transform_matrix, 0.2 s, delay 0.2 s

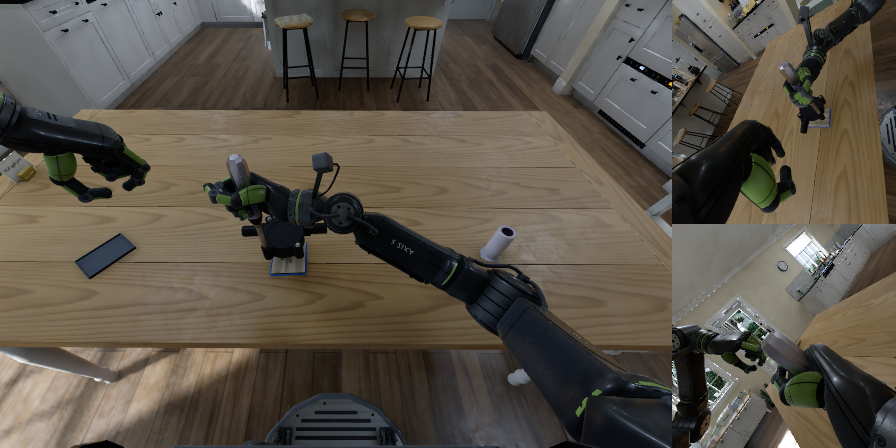R 397 210 265, -49 87 -1, 87 49 4, 0, tips 35 65 102, 20 41 66, 5 39 66, -9 34 62, -22 33 59. L 401 333 290, -2 6 -100, -65 76 6, 5, tips 17 -33 107, 18 -62 108, 6 -43 74, -10 -40 66, -21 -39 60. Base. Head 0 50. Camera 98 3 580, 64 0 -77, 0 -100 0
right matrix: -0.045 0.869 -0.493 0.397 -0.012 0.493 0.870 0.210 0.999 0.045 -0.012 0.265; gripper: 0.000; thumb: 0.035 0.065 0.102; index: 0.020 0.041 0.066; middle: 0.005 0.039 0.066; ring: -0.009 0.034 0.062; little: -0.022 0.033 0.059
left matrix: -0.763 -0.646 -0.024 0.401 -0.646 0.760 0.065 0.333 -0.024 0.065 -0.998 0.290; gripper: 0.005; thumb: 0.017 -0.033 0.107; index: 0.018 -0.062 0.108; middle: 0.006 -0.043 0.074; ring: -0.010 -0.040 0.066; little: -0.021 -0.039 0.060
base: 0.000 0.000 0.000
head: 0.000 0.871

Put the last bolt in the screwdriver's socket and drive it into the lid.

right matrix: -0.041 0.868 -0.494 0.398 -0.016 0.494 0.869 0.209 0.999 0.044 -0.007 0.261; thumb: 0.034 0.067 0.101; index: 0.021 0.046 0.056; middle: 0.006 0.045 0.055; ring: -0.011 0.044 0.055; little: -0.022 0.041 0.051
left thumb: 0.018 -0.032 0.107; index: 0.018 -0.061 0.108
